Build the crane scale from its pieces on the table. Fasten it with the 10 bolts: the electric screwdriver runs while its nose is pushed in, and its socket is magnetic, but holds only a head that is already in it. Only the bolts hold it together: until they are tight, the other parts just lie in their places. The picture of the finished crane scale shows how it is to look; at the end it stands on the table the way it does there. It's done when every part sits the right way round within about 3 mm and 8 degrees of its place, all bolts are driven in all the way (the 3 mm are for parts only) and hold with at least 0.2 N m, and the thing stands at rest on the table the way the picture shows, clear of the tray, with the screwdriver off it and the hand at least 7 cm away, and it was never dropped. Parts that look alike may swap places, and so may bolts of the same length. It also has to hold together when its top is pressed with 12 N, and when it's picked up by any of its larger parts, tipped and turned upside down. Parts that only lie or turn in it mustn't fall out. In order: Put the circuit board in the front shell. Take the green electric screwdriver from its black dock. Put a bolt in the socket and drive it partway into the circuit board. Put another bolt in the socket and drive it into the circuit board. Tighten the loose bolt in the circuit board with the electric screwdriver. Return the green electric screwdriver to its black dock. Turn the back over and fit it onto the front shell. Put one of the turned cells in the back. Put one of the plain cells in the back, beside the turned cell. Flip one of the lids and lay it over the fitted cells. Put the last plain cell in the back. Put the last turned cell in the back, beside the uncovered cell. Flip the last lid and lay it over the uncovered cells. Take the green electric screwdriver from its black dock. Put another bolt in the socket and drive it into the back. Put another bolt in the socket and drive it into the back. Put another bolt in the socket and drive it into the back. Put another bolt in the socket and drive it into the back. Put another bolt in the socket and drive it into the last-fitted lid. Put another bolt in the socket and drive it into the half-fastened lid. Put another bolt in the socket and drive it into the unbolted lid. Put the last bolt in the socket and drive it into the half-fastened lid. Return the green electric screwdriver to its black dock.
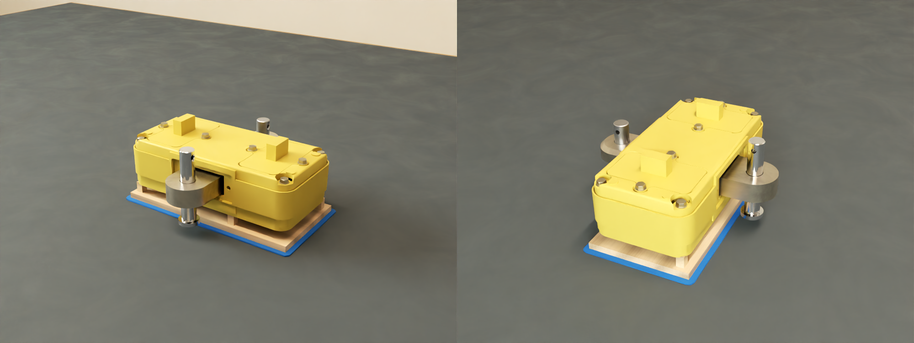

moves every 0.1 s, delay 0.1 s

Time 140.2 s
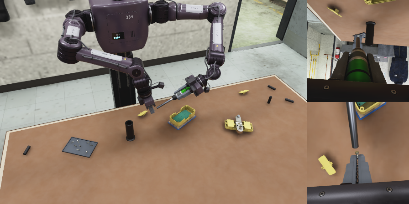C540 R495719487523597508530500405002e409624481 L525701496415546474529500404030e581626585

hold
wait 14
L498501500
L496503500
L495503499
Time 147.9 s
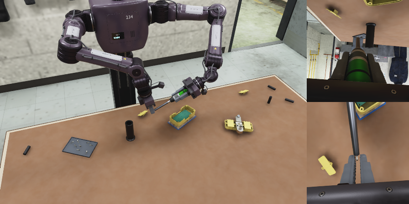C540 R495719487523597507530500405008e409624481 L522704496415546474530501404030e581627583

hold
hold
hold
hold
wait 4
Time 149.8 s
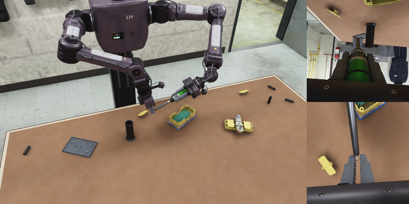C540 R495719487523597507530500405008e409624481 L522704496415546474530501404030e581627583

hold
L500498501
L503497502
L507494503
L509491504501500497500
R499499501501500499500 L509489503502500492500
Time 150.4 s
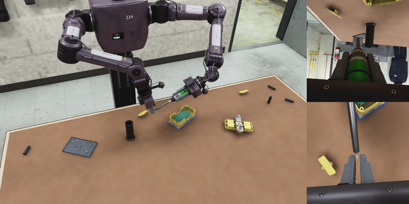C540 R495719487523597507530500405008e409624481 L524703496415546474530501405030e581627584

R505499498506503498500 L503489500505500485500
R513500495512506497503 L496489498507501478500
R522501493518509496503 L493490496508501474500
R528502490523512495492 L494491495509500473500e494474471
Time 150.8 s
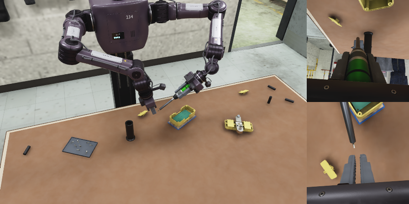C540 R498719486526595515525508404008e410627481 L526699496427565478530501405030e581622584

R531501489525513494500 L495493496509500472500
R531500490525513493500 L495494496508500472500
R528501493522512494500 L494497496508500472500
R523505496517510496500 L494499497509500472500
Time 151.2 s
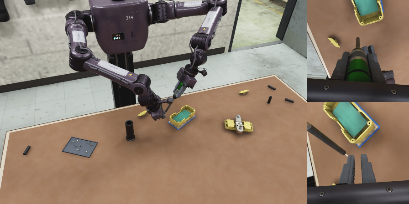C540 R512720481539582542510542410011e419637484 L525697494460591488530501405030e577611570

R519509502511506497500 L494501497508500476500
R514514509505503498500 L495502497505500481500
R510514511 L497502499503500488500
R507511509 L498500501
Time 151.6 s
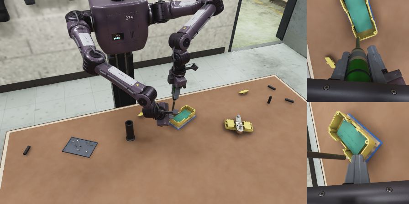C540 R521725481547571553503558419000e431644490 L523697492496600499530501405030e566601550

R503506506
R500502504
hold
hold
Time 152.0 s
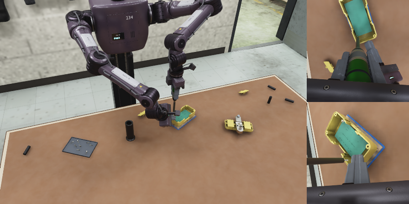C540 R524728484547571552503558419000e433646492 L523698492500600500530500405030e564601548

hold
hold
hold
hold
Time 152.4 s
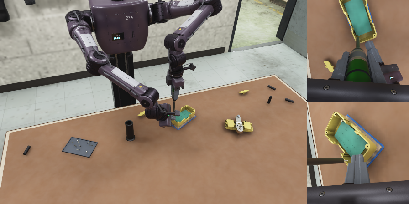C540 R523728484547571552503558419000e433646491 L523698492500600500530500405030e564601548

hold
hold
hold
hold
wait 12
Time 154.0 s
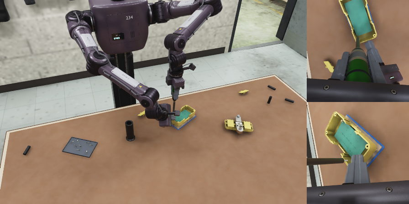C540 R523728484547571552503558418000e433646491 L523698492500600500530500405030e564601548

hold
hold
hold
hold
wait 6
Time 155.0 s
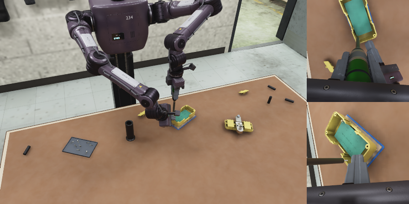C540 R523728484547571552503558418000e433646491 L523698492500600500530500405030e564601548

hold
hold
hold
hold
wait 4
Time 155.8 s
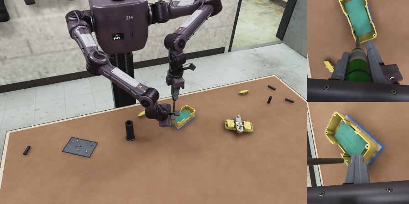C540 R523728484547571552503558418000e433646491 L523698492500600500530500405030e564601548

hold
hold
hold
hold
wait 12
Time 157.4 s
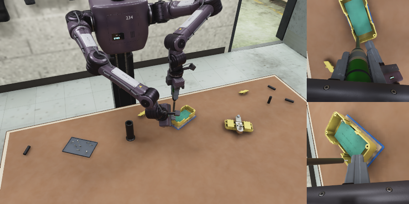C540 R523728484547571552503558418000e433646491 L523698492500600500530500405030e564601548

hold
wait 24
L499501501
L499505502
L499508502e497502494
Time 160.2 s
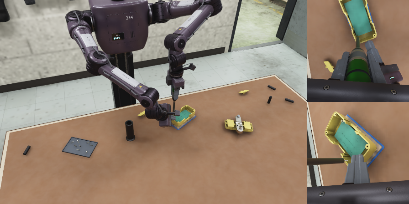C540 R523728484547571552503558418000e433646491 L523698492500600500530500405030e564601548

L499509501
L499508500
L499507501
L499503501
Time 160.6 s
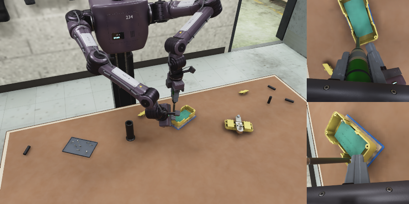C540 R523728484547571552503558418000e433646492 L523702492500600500530500405030e563602546

L499500501
hold
hold
hold
hold
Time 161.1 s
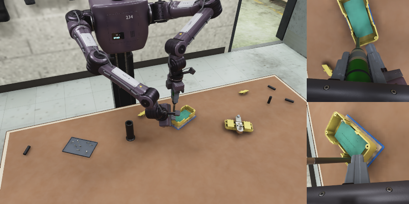C540 R523728484547571552503558418000e433646492 L523704492500600500530500405030e564603546

hold
hold
hold
hold
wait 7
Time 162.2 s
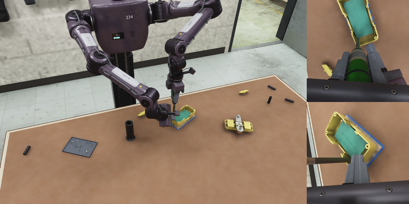C540 R523728484547571552503558418000e433646492 L523704492500600500530500405030e564603546

hold
hold
hold
hold
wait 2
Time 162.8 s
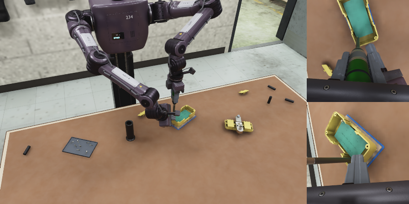C540 R523728484547571552503558418000e433646492 L523704492500600500530500405030e564603546

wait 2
L499499501
L499501501
L499503501
L499503501
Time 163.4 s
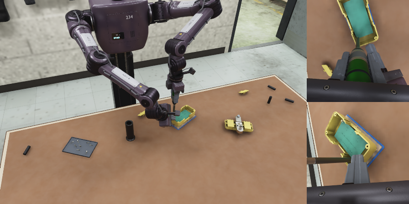C540 R523728484547571552503558418000e433646492 L523704492500600500530500405030e564603546

L499504501
L499506501
L499507501
L499508501
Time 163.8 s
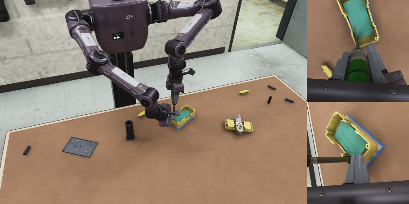C540 R523728484547571552503558418000e433646492 L523705492500600500530500405030e564604546

L499504501
L499504502
hold
hold
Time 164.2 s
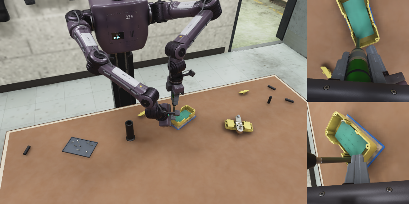C540 R523728484547571552503558418000e433646492 L523707492500600500530500405030e563605545

L499503501
L499503501
hold
hold
